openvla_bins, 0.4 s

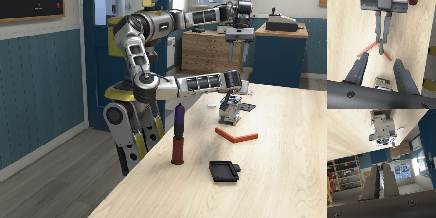R 276 -70 1343, 23 12 97, -96 -11 24, 9. L 296 -201 1359, -13 99 -7, -92 -9 39, 45. Base. Camera 1338, 3 -94 -33

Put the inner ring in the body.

128 128 128 128 128 128 0 125 157 127 121 128 128 68 128 128 128
